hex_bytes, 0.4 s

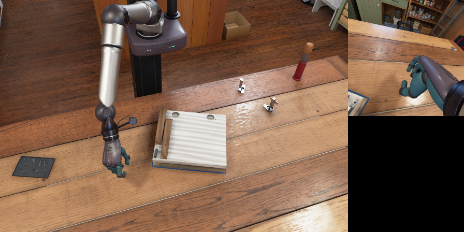R -170 1002 637, 34 94 -6, -11 -2 -99, 17, tips 17 24 106, 17 69 108, 6 43 74, -10 40 66, -21 39 60. Base. Camera 1087, 1 74 68, 100 -1 0

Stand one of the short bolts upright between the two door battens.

7F8805802800800800D378008008008008008008008008008008008008008008007F527F800
